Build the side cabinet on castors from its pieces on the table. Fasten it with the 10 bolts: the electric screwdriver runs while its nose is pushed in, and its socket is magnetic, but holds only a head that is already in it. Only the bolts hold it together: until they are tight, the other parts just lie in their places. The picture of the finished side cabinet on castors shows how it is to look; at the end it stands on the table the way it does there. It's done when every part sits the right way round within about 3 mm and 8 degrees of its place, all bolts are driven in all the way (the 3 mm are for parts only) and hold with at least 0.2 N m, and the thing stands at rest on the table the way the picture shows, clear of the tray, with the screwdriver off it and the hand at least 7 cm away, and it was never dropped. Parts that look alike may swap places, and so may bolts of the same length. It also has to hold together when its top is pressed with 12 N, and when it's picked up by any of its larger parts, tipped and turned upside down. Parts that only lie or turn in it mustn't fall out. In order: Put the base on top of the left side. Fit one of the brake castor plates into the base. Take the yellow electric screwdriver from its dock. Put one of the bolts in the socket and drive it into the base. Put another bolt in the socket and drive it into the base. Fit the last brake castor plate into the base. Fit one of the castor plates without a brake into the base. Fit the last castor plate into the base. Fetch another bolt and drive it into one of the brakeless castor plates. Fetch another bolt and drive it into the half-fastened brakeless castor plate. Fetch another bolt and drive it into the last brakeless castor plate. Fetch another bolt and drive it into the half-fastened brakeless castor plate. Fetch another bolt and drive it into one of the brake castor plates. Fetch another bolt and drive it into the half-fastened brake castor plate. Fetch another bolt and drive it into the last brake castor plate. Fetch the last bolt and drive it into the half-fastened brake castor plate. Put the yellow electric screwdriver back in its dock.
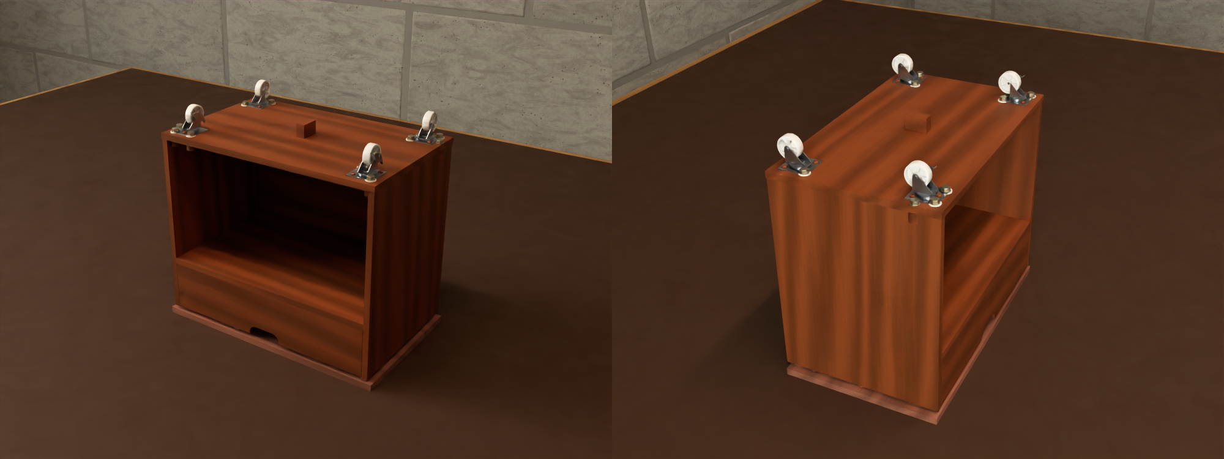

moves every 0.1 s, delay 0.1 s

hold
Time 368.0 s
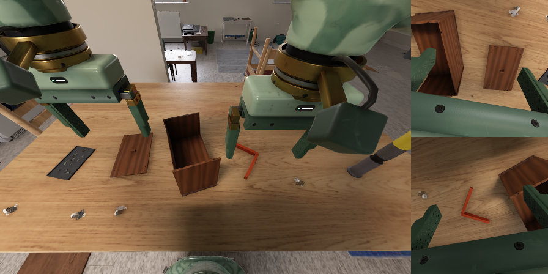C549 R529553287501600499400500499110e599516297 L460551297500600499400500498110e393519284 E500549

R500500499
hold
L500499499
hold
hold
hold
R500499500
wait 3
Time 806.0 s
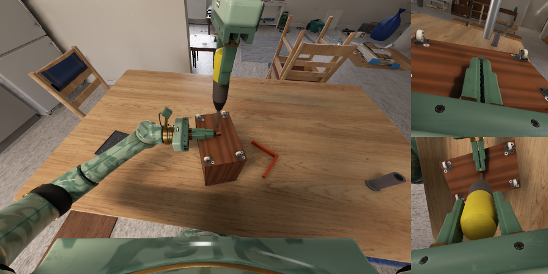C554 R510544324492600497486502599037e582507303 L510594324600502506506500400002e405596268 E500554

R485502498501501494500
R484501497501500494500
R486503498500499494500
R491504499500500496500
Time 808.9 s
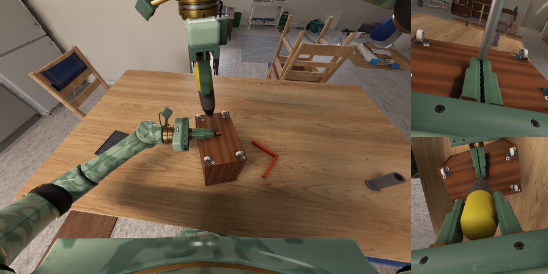C554 R502550324504600498487503599037e569506304 L510595324600502506506501400002e405596269 E500554

hold
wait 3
R500499500
R500498500
hold
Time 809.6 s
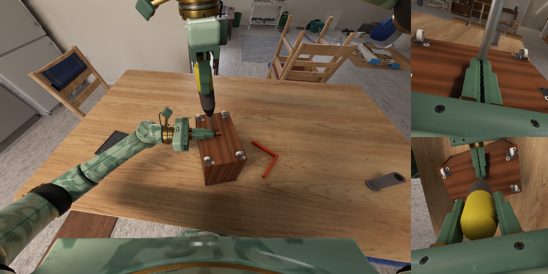C554 R502550324504600498487503599037e568506304 L510595324600502506506501400002e405596269 E500554

hold
hold
R500499499
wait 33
R501500498
R501502498
R501504499
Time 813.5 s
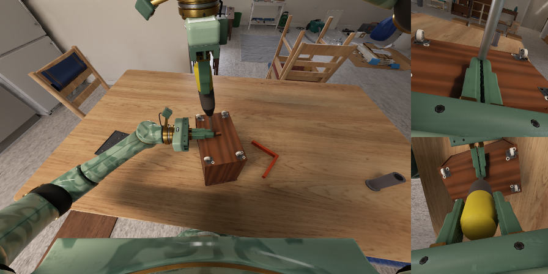C554 R502550324504600498487503599037e569506304 L510594324600502506506500400002e405596268 E500554

R501505500
hold
hold
R500501499
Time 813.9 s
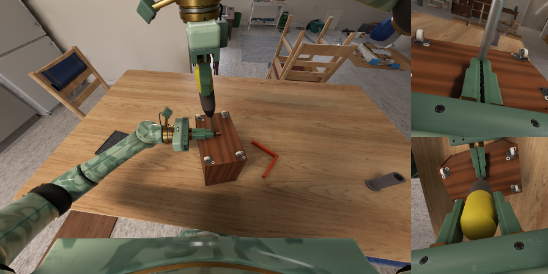C554 R502551324505600498487503599037e569506304 L510595324600502506506501400002e405596269 E500554

R500500499 L500499499500500499506
R500498500
R500498500
hold
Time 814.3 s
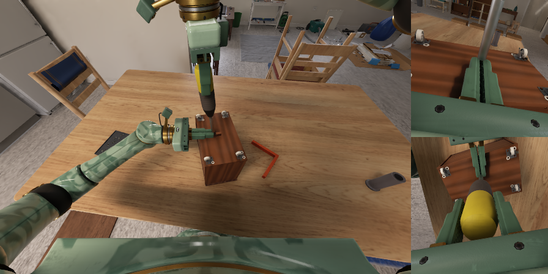C554 R502550324505600498486503599037e569506304 L510594324600502506506501400003e405596268 E500554

R500499499
hold
hold
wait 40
L500499500500500500514
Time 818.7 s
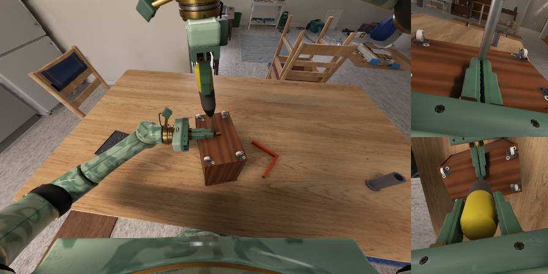C554 R502550324505600498487503599037e569506304 L510594324600502506506501400002e405596268 E500554

L500499500500500500508
L500500500500500500496
L500500499
R500498499 L500500499500500500495
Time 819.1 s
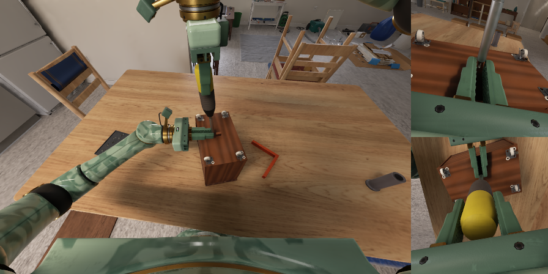C554 R502551324504600498487503599037e569506304 L510594324600502506506500400010e405596268 E500554

hold
hold
R500497499 L501499499500500500508
R500494499 L501500499
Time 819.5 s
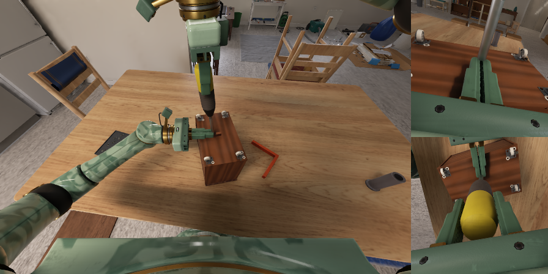C554 R502550324505600498487503599037e569506304 L510595324600502506506501400002e405596269 E500554

R502490500500500502500
R505488500500500504500
R509488499500500506500
R512489499500500508500
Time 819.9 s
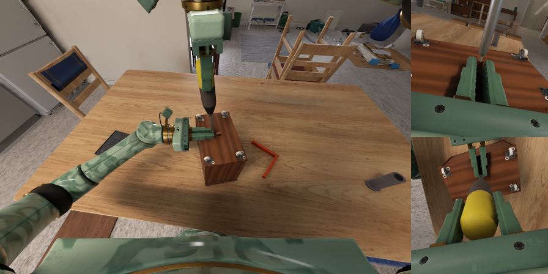C554 R503547324501600498486502599037e573505304 L510594324600502506506501400010e405596268 E500554

R512491499500500508500
R510493500500500506500e517508500
R506495500
hold
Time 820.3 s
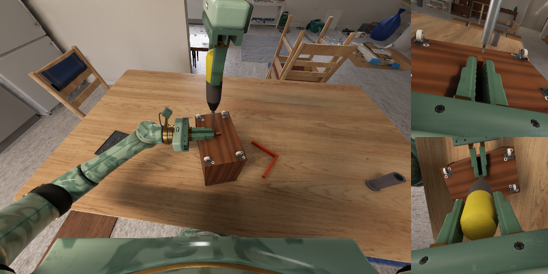C554 R507544324491600498486501599037e579507303 L510594324600502506506501400010e405596269 E500554

R500497500500500500500
hold
hold
hold
hold
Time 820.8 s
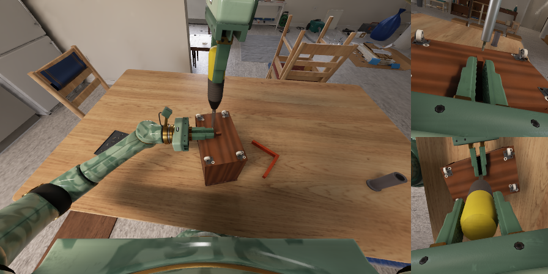C554 R508543324491600498486501599037e580507303 L510594324600502506506501400010e405596268 E500554

hold
hold
hold
hold
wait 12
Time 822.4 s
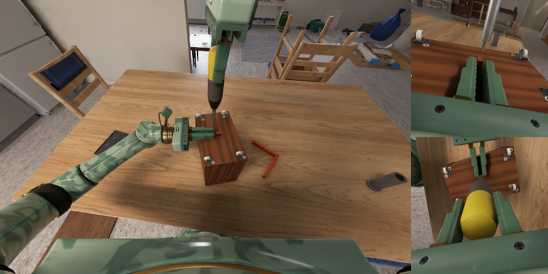C554 R508543324491600498486501599037e580507303 L510594324600502506506501400010e405596268 E500554

hold
hold
hold
hold
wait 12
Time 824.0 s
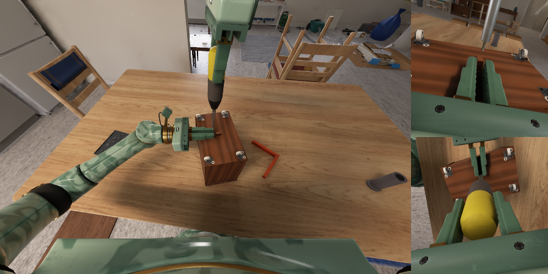C554 R508543324491600498486501599037e580507303 L510594324600502506506501400010e405596268 E500554

R500498497
R500498492
R500498484
R500497472
R500497462
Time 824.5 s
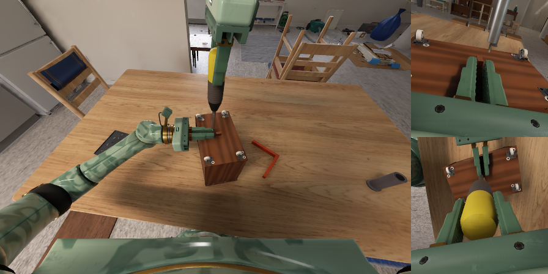C554 R508543320491600498486501599037e582507303 L510594324600502506506501400010e405596268 E500554

R501497456
R503498457
R503502462
R501506472
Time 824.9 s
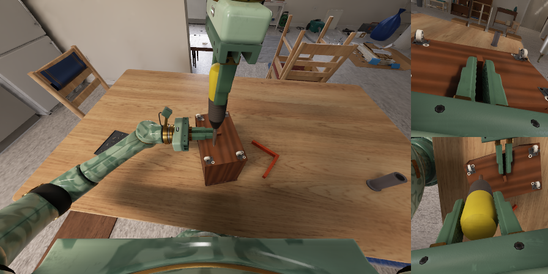C554 R509543305490600498486501599037e584507302 L510594324600502506506501400010e405596269 E500554

R499509485
R498509495
R499505499
hold
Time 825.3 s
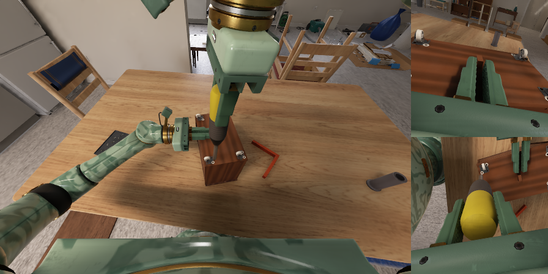C554 R509547297491600497486501599037e584510304 L510594324600502506506501400010e405596268 E500554

hold
hold
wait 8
R500499499
R500501500
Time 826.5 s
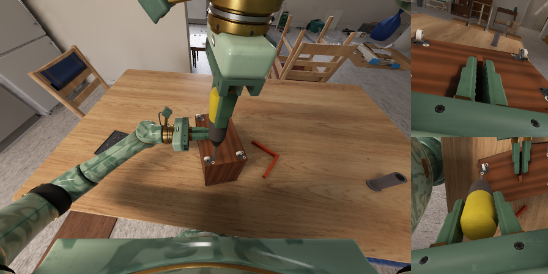C554 R509547297491600497486501599037e584510304 L510594324600502506506501400010e405596268 E500554

R499503501
R499504501
R499504500
R499503500
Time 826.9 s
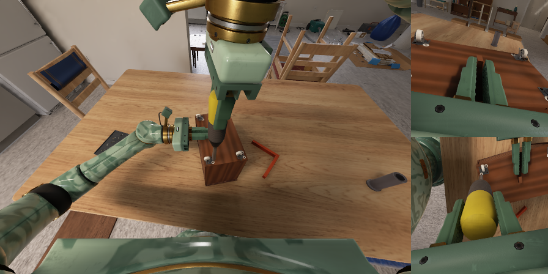C554 R508549298491600497486501599037e584511304 L510594324600502506506501400010e405596268 E500554

R499502500
R499500500
hold
R500499500
R500500499
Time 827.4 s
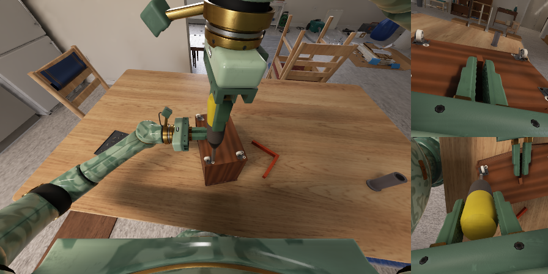C554 R508550298491600497486501599037e583512305 L510594324600502506506501400010e405596268 E500554

R500500499
R500500499
R500500499
R500501499
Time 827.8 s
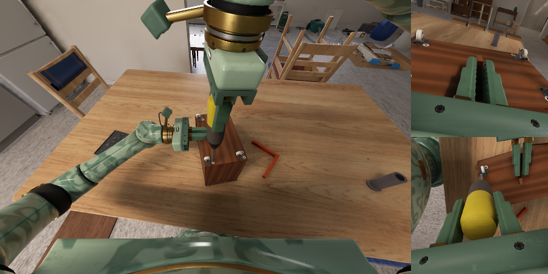C554 R508551298491600497486501599037e583512305 L510594324600502506506501400010e405596268 E500554

R500502499
R500502499
R500503499
R501503500
